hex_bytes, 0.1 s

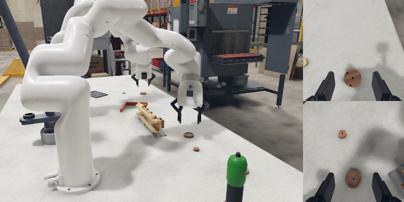R 147 363 957, -9 86 -50, -99 0 17, 65. L -59 367 1633, -5 87 49, 99 0 12, 64. Camera 1201, 0 29 96, 100 1 0

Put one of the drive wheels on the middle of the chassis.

7FC80080E8008008004657FF80180080080080046F
